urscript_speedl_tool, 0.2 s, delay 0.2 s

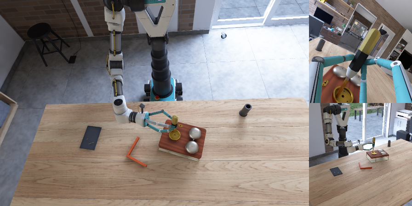R 24 853 356, 96 -8 -27, -27 0 -96, 19, tips 0 -23 198, 4 12 195, -3 12 195. Base. Camera 1808, -8 86 50, 100 9 0

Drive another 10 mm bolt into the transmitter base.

speedl(in_tool([-0.005, -0.001, 0.000, 0.00, 0.00, 0.00]), a=5)
rq_move(225)
set_thumb([0.005, -0.004, 0.004])
set_index([-0.008, -0.004, -0.009])
set_middle([0.005, -0.009, -0.005])
set_base([0.000, 0.000, 0.00])
